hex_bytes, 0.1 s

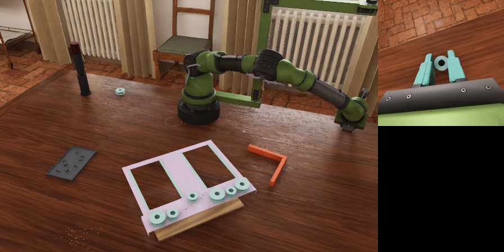R 576 696 969, 35 71 62, 87 0 -49, 28. Camera 1478, -1 58 81, 100 1 0

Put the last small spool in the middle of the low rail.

81A7FD7D580A8037FCBC7
